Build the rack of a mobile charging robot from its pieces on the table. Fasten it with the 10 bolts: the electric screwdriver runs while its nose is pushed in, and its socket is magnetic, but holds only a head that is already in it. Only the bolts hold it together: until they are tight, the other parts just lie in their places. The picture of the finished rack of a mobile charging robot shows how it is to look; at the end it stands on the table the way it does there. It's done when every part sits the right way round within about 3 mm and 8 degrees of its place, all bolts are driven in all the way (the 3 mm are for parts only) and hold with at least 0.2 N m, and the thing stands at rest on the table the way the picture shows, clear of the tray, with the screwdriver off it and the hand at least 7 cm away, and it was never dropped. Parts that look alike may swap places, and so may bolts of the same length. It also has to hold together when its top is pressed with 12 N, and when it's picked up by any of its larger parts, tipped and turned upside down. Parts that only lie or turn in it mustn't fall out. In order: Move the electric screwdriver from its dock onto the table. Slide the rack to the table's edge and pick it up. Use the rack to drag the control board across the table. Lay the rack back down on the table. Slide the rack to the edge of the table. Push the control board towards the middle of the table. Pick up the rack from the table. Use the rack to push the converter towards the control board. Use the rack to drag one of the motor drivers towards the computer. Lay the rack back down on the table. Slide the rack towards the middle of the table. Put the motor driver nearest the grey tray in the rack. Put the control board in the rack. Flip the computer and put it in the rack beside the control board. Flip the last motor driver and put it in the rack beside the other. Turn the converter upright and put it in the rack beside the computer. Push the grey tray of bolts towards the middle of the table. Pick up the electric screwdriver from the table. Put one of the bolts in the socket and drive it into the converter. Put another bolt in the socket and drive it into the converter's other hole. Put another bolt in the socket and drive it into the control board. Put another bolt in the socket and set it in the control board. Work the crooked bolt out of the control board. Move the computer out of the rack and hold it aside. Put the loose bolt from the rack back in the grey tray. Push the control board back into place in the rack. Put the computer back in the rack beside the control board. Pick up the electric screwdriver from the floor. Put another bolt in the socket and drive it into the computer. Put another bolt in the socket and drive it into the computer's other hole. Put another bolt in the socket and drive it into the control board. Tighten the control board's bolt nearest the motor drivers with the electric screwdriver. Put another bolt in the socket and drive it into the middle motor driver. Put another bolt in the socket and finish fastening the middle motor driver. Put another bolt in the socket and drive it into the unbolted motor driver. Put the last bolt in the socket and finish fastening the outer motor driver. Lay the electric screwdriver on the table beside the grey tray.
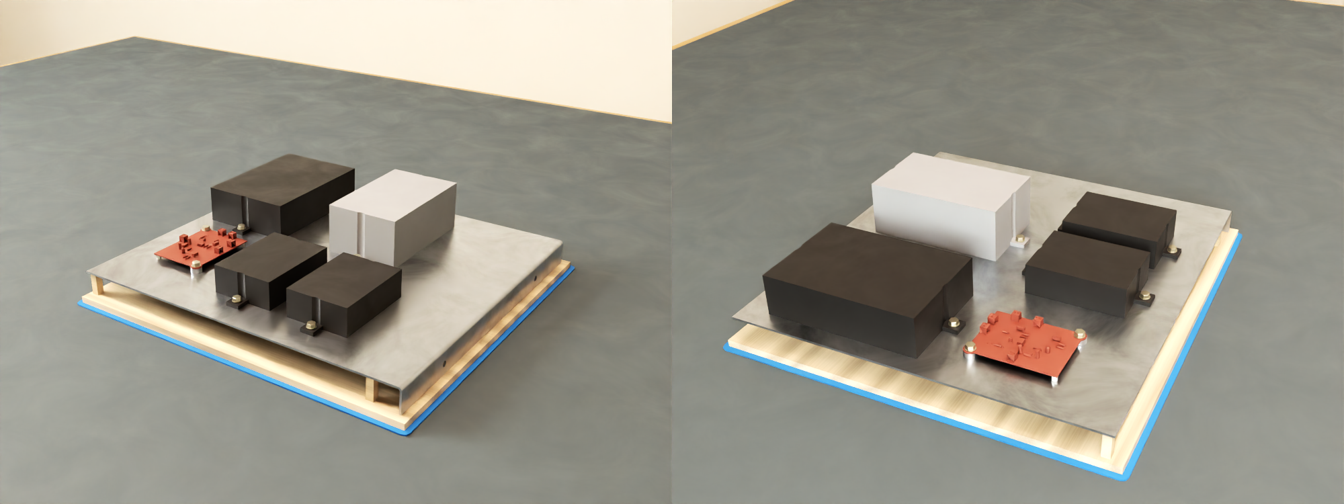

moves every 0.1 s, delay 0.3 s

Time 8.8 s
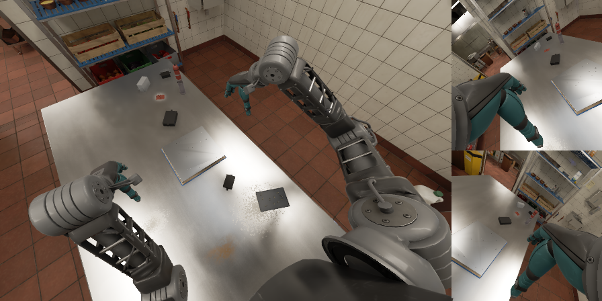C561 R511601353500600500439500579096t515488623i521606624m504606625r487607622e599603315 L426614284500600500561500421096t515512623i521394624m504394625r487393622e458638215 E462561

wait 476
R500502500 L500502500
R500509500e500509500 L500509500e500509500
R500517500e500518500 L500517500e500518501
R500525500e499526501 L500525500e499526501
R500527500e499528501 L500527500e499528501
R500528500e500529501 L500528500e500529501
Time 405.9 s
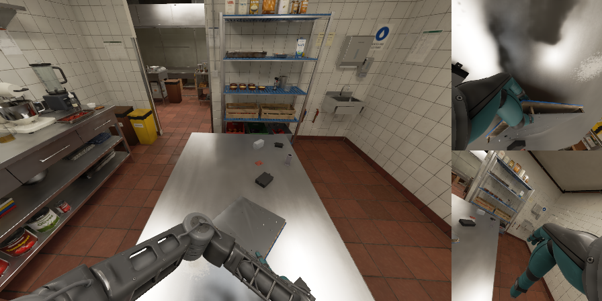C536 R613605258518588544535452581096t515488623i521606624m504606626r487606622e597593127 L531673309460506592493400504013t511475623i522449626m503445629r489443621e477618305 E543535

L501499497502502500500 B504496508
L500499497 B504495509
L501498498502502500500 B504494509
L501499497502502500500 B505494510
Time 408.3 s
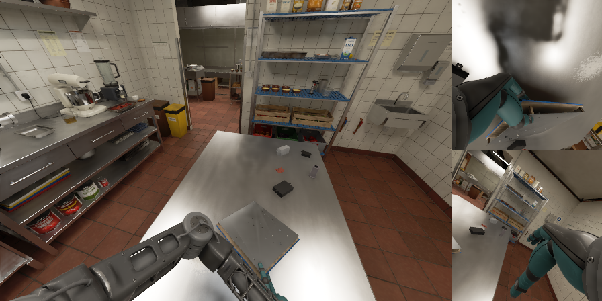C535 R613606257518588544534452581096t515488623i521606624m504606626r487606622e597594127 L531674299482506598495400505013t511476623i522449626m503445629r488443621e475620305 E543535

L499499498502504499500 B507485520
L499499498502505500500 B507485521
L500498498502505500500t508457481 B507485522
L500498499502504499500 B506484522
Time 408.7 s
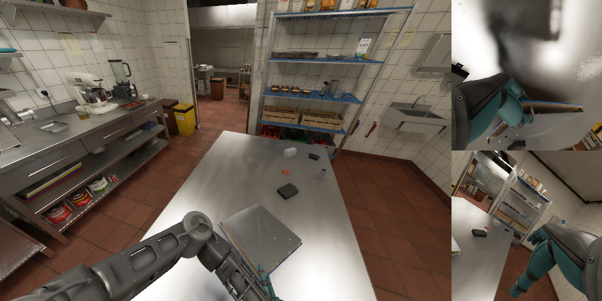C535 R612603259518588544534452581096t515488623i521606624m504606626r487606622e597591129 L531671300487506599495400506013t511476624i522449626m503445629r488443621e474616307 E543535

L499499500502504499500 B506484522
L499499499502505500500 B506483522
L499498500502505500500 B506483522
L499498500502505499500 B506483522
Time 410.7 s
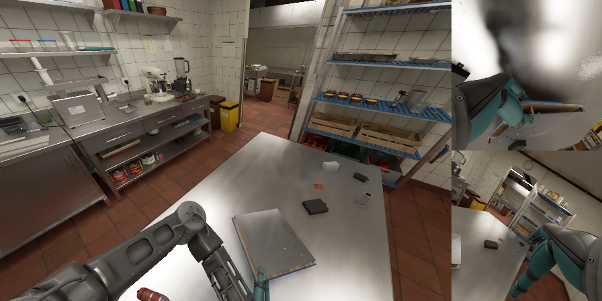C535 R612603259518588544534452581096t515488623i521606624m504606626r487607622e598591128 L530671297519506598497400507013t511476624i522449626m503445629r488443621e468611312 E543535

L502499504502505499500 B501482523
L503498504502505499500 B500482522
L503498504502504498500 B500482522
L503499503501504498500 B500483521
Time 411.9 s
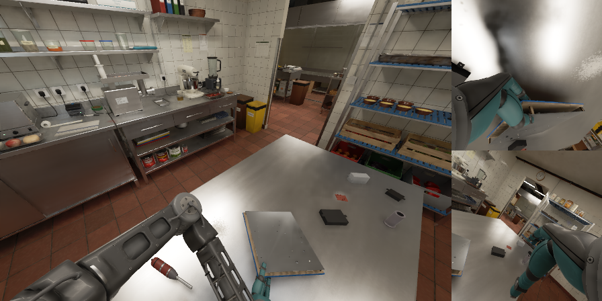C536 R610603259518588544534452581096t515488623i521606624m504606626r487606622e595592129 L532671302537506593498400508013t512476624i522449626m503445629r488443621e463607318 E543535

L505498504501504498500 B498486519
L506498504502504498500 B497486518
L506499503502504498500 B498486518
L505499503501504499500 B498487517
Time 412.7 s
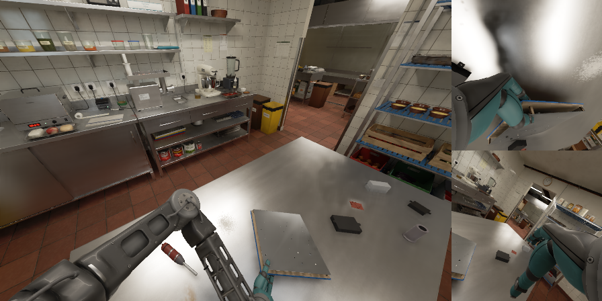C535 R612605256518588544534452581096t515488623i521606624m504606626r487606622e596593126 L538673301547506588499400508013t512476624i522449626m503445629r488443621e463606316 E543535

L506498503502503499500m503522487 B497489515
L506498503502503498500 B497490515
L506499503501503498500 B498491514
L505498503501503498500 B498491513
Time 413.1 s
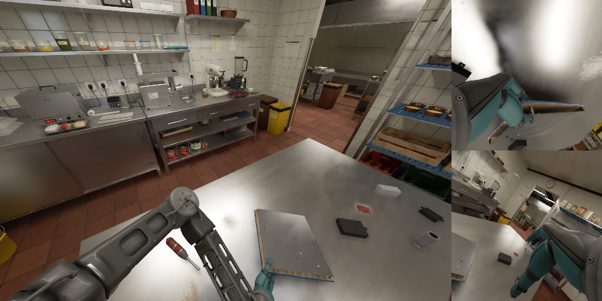C535 R611607261519588544535452581096t515488623i521606624m504606626r487606622e595595131 L540675307552507585499400508013t512476624i522449626m503445629r488443621e462607323 E543535

L506498503501503498500 B497491512
L506499503501503499500 B497491512
L505499502 B498492511
L505498502502502498500 B498493511
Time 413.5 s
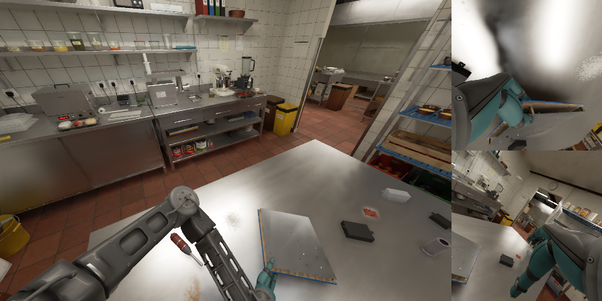C535 R613604258518588544534452581096t515488623i521606624m504606626r487606622e598592127 L544672305555506584499400508013t512476624i522449626m503445629r488443621e464602319 E543535

L505498503501503498500 B497493510
L505498503501503498500 B498493510
L504498502 B498494509
L505498501501502498500 B498495508
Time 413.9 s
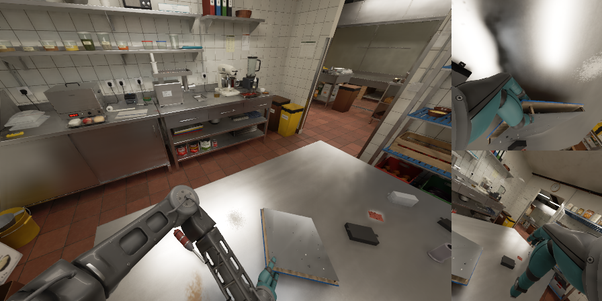C536 R611607259519588544535452581096t515488623i521606624m504606626r487606622e595595129 L544675307558506581500400508013t512476624i522449626m503445629r488443621e462605322 E543535

L504498502 B498495507
L503498502501502499500 B499495507
L504498501 B498496506
L504499502 B498497506
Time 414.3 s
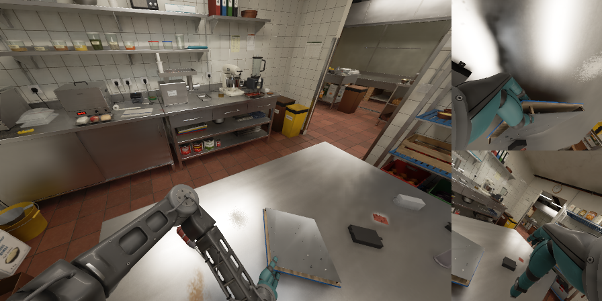C536 R611605257519588544535452581096t515488623i521606624m504606626r487606622e595593127 L545673306560506580500400508013t512476624i522449626m503445629r488443621e462602320 E543535

L503499501502501498500 B499497505
B500497504
L503498501501501498500 B499498503
B499498503
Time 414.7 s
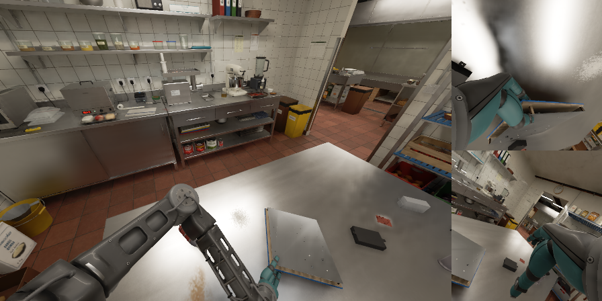C536 R611605257518588544535452581096t515488623i521606624m504606626r487606622e595593127 L547673306561507579500400508013t512476624i522449626m503445629r488443621e463602320 E543535

L501498502501501498500
B500499501
hold
hold
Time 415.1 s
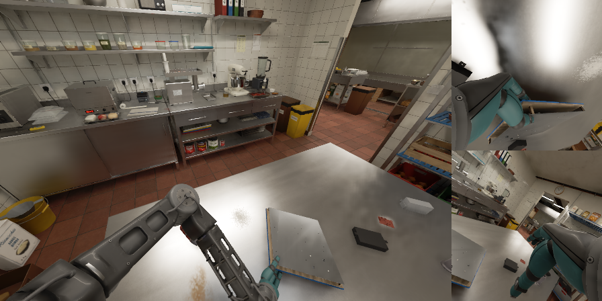C536 R611605257518588544535452581096t515488623i521606624m504606626r487606622e595593127 L547673306562506578500400508013t512476624i522449626m503445629r488443621e463602320 E543535

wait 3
Lm503523487
hold
hold
Li495531483
hold
Lt507457481
L501498501500500496500
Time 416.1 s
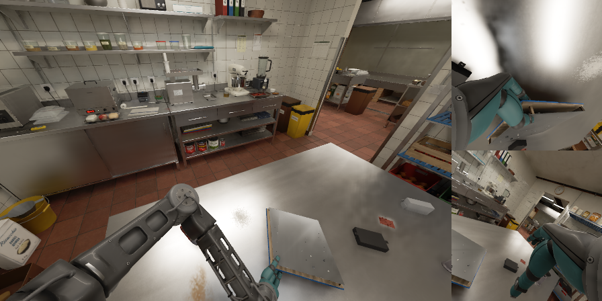C536 R611605257519588544535452581096t515488623i521606624m504606626r487606622e595593127 L548673306563506578500400508013t512476624i522449626m503445629r488443621e463602320 E543535

hold
hold
hold
hold
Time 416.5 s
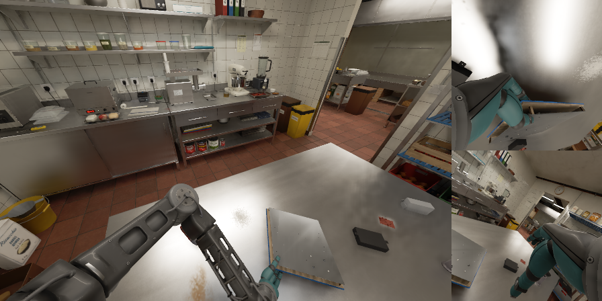C536 R611605257519588544535452581096t515488623i521606624m504606626r487606622e595593127 L548673306563506578499400509013t511476624i522449626m503445629r488443621e462602320 E543535

hold
E487508
E459523
E424542
E397556
E386562
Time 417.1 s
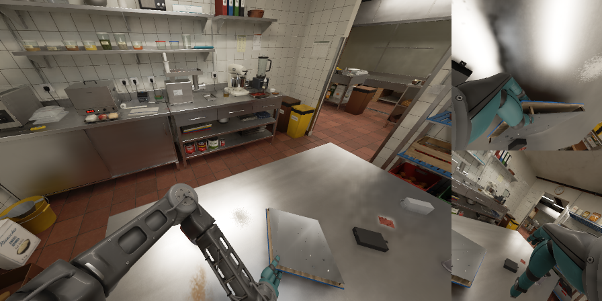C536 R611605257519588544535452581096t515488623i521606624m504606626r487606622e595593127 L547673306563506578499400509013t511476624i522449626m503445629r488443621e462602320 E543536

E396557
E425541
hold
hold
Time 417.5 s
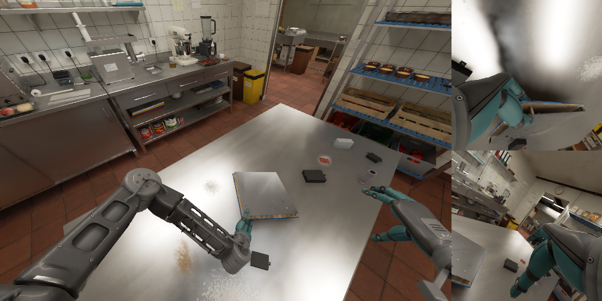C545 R598602292505588547510452587096t515488623i521606624m504606626r487606622e620590162 L523670320537506593496400508013t511476624i522449626m503445629r488443621e437599309 E523547

hold
hold
Lt508457481
hold
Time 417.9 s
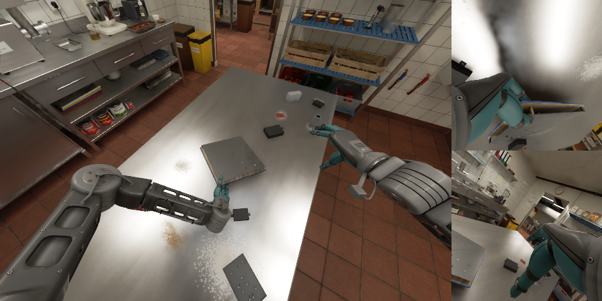C554 R574603321489588547481452586096t515488623i521606624m504606626r487606622e637591206 L493670323505506600493400507013t511476624i522449626m503445629r488443621e416599285 E508555

L500498501
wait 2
L500499501
L499502501502501501500m503523486
L497508502500503506500t507463487i496525487m502518490r501505498
L496510504500504507500t502486497i499510496m501507497r500502499
L497508506500504505500t500501500i500499500m499499500r500499500
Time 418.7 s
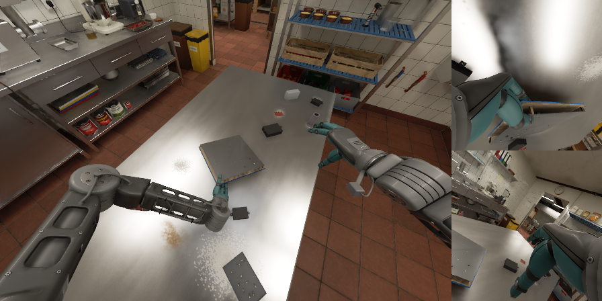C555 R573602322489588546480452586096t515488623i521606624m504606626r487606622e637591208 L492670323504506600493400507013t511476624i522449626m503445629r488443621e415599284 E508555

L498502507497503503500t500504500i500497500m499496500r500497500
L499496508494503502500t500502500i499500500m499499500r500499500
L501493508493503501500t500504499i499500499m500499499r500498500
L501493509492503501500t500506500i499496499m500492498r500494500
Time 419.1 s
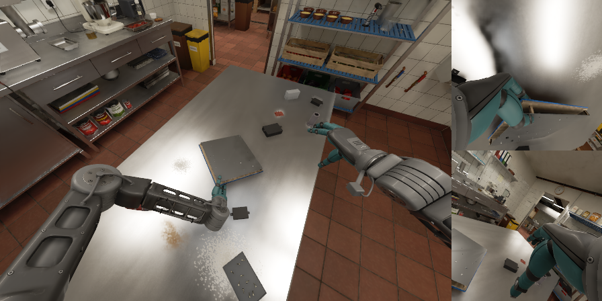C555 R573602322489588546480452586096t515488623i521606624m504606626r487606622e637591208 L491674324508508599501400508015t512476624i523447626m504444629r488442621e416599284 E508555

L501494508492503501500t502515500i499480498m500480496r500482499
L500495508491502501500t503502501i499484497m501483496r500489499
L501497507491501501500t503509500i498481494m502482494r500482498
L501498506491500501500t502506501i498488495m502488495r500486498
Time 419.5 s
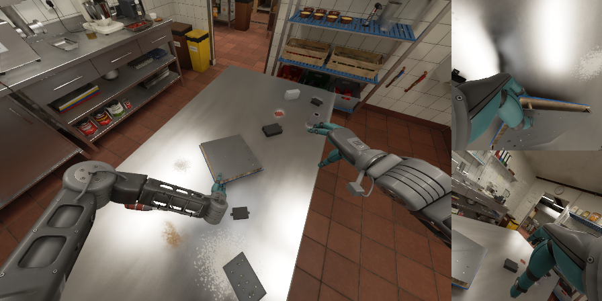C555 R573602322489588546480452586096t515488623i521606624m504606626r487606622e637591208 L491673326512518598504402517026t511480623i522439627m503438629r488437622e414595285 E508555

L501499504491500501500t501519500i497480495m502479495r500477498
L500500503491500501500t500509501i498489499m501487498r500487499
L499501502491500501500t500508500i499492500m500490501r500495501
L500501502491500501500t500501500i500499502m499502504r500504502
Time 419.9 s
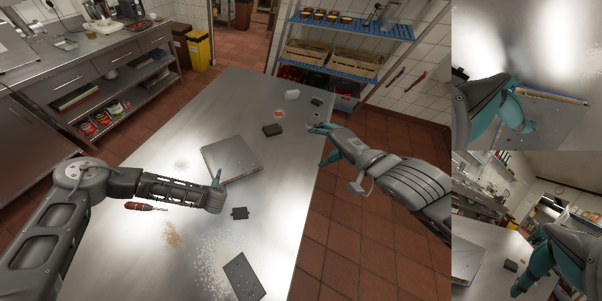C555 R573602322489588546480452586096t515488623i521606624m504606626r487606622e637591208 L491672328513529595506404529063t515491624i521412622m505414623r488413620e413592285 E508555

L500501503491500502500t500499500i500501503m499505504r500505502
L500500503491499502500i500504504r500506502
L500500502490499501500i500507504m499504502r500505501
L500502502490500501500i501508504m499503501r500504501
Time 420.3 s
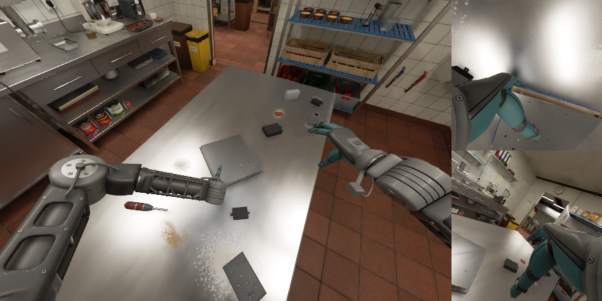C555 R573602322489588546480452586096t515488623i521606624m504606626r487606622e637591208 L491674329513541590507409540090t515503625i519395620m505400623r488400620e413590286 E508555

L499502502491500501500i500509503m499503501r500503500
L499502501492500501500i501509502m500502500e503495502
L498501499493500501500i500509502m500501500
L498501495494500501500i500508501r501500500
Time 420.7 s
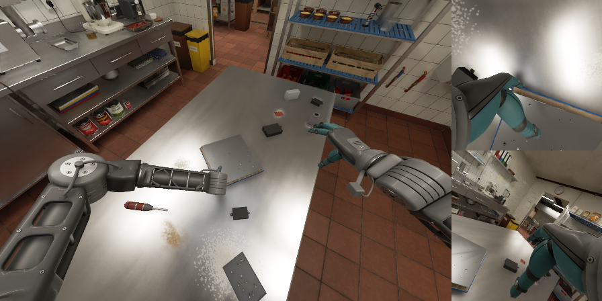C555 R573602322489588546480452586096t515488623i521606624m504606626r487606622e637591208 L491675329511552584509415552084t515501625i520398624m504405626r487406622e414589286 E508555

L496500491r501499500
L496500488i499505500m501500499
L495499487
L495499487i499502500
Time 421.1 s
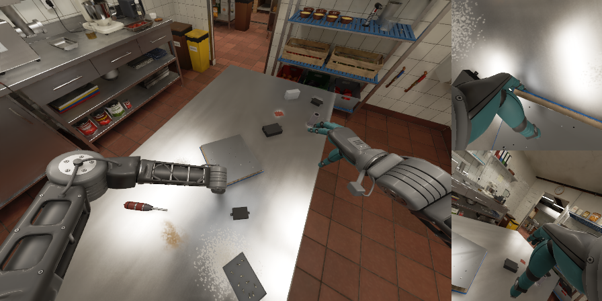C555 R573602322489588546480452586096t515488623i521606624m504606626r487606622e637591208 L490675328511560579510420559080t515501625i521406626m503406626r487407622e414587286 E508555

L495497487
L495493486i500497500
L495481487i501496500r499499500
L496470490i501497499m500503500
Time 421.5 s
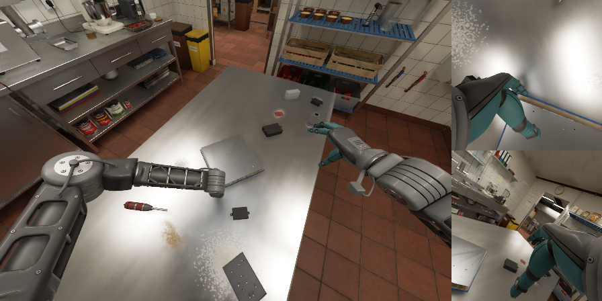C555 R573602322489588546480452586096t515488623i521606624m504606626r487606622e637591208 L489676323511561579510421560079t515501625i520410626m504403625r488406622e412587286 E508555

L497464493m500500501
L497462493
L497460492i500499500m500499500
L498460492
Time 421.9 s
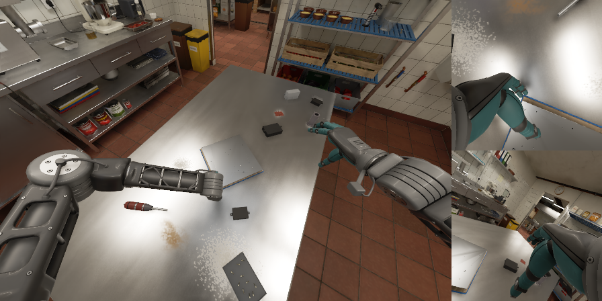C555 R573602322489588546480452586096t515488623i521606624m504606626r487606622e637591208 L487669319511561578510421560079t515501625i521407626m504406625r487405622e408584285 E508555

L498467494e494481498
L498475496
L499486497
L500496498
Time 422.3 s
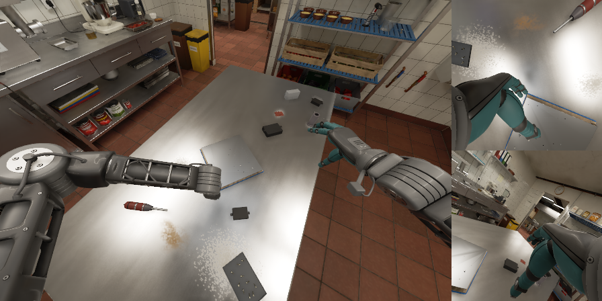C555 R573602322489588546480452586096t515488623i521606624m504606626r487606622e637591208 L486652315511561578510421561080t515501625i521406625m504406625r487405622e403576284 E508555

hold
hold
hold
hold
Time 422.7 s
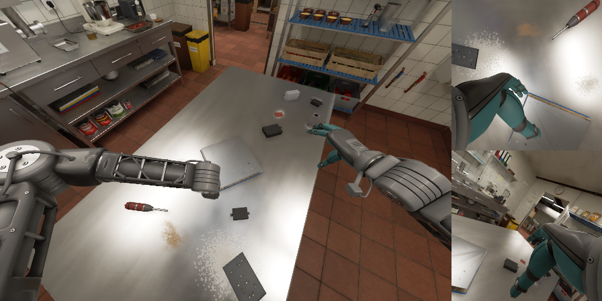C555 R573604322489588546480452586096t515488623i521606624m504606626r487606622e637591207 L485647314511561578510421561080t515501625i521406625m504405625r487405622e402574283 E508555

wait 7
L499499501
L496498502501499498500
L491496505502497495500
L484494509505494492500
L478492512507492489500
L475490514508490487500
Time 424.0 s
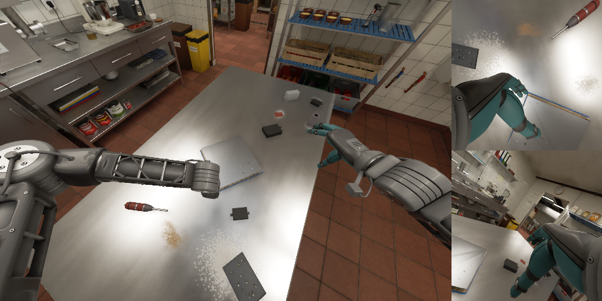C555 R573603322489588546480452586096t515488623i521606624m504606626r487607622e637591207 L485647314511561579509421560080t515501625i521406625m504405625r487405622e401573283 E508555

L473490515508490486500
L473490515508490486500
L473490515509490486500
L473489516509489486500
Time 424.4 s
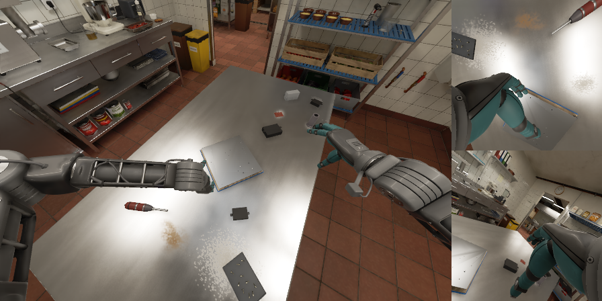C555 R573603322489588546480452586096t515488623i521606624m504606626r487606622e637591207 L477643319510552585491416553080t515501625i521406625m504405625r487405622e389574276 E508555

L473489516509489486500
L474489516509490486500
L474489516509490486500
L473490516509490485500
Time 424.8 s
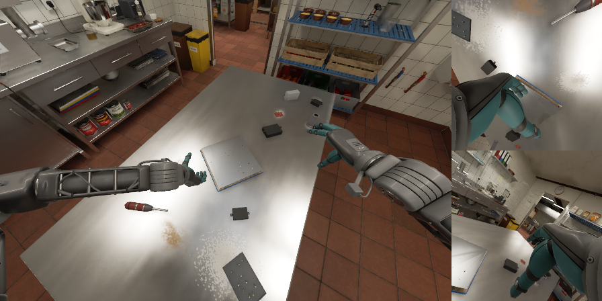C555 R573603322489588546480452586096t515488623i521606624m504606626r487606622e637591207 L465638325506540592467414539080t515501625i521406625m504405625r487405622e376577264 E508555

L474490516509489485500
L474490515508490486500
L474489516508490486500
L473489516509490486500
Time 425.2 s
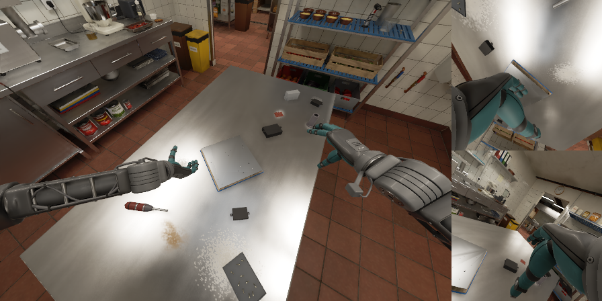C555 R573603322489588546480452586096t515488623i521606624m504606626r487606622e637591207 L454633332499527596445419522080t515501625i521406625m504405625r487405622e367579253 E508555

L474489516509489486500
L475489516509489486500
L475489516509490486500
L476489515509490486500
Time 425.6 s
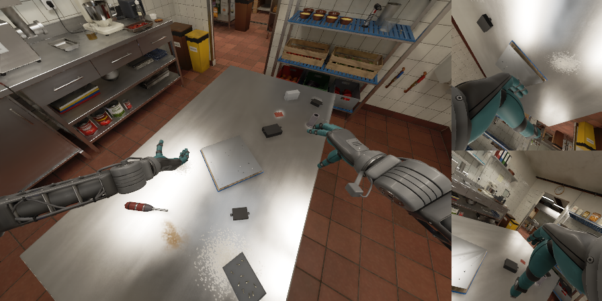C555 R573603322489588546480452586096t515488623i521606624m504606626r487606622e637591207 L443629339488517598428431503080t515501625i521406625m504405625r487405622e362580243 E508555

L479489514509490486500
L482489513509489486500
L484489512508489486500
L488489510508489486500
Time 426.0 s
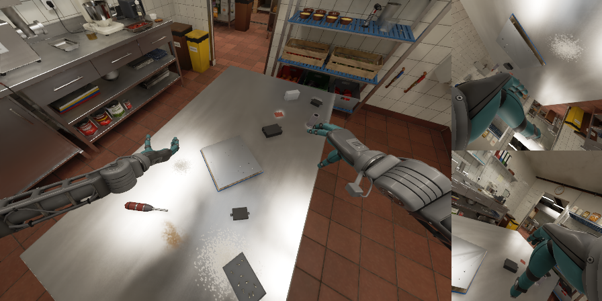C555 R573603322489588546480452586096t515488623i521606624m504606626r487606622e637591207 L432624345476508597416448484080t515501625i521406625m504405625r487405622e359581238 E508555

L490489509509490486500
L493490507509490485500
L494490506509489485500
L498489504508490486500
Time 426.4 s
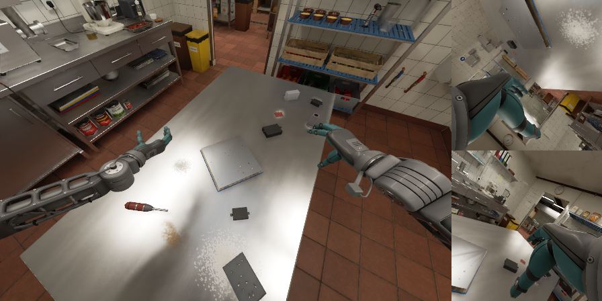C555 R573603322489588546480452586096t515488623i521606624m504606626r487606622e637591207 L424619350462503593412468465080t515501625i521406625m504405625r487405622e359582238 E508555

L500489503505491486500t500501500i500499500m500499500r500499500
L502490502499494485500
L503490501494498483500t500502500i500498500m500498500r500498500
L503490500492500483500
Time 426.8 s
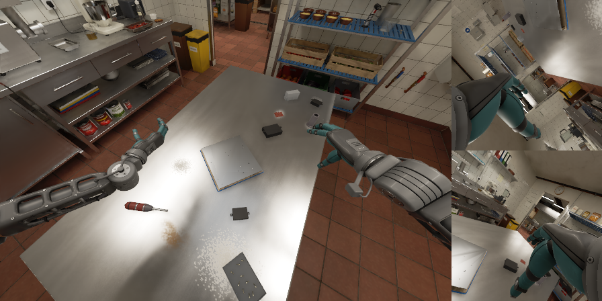C555 R573603322489588546480452586096t515488623i521606624m504606626r487606622e637591207 L422614352449500586414491450080t515501625i521406625m504405625r487405622e361585240 E508555

L504491499491500483500t500502500i500498500m500498500r500498500
L506491498491500483500
L507490498491500482500t500502500i500498500m500498500r500498500
L507490498491500482500
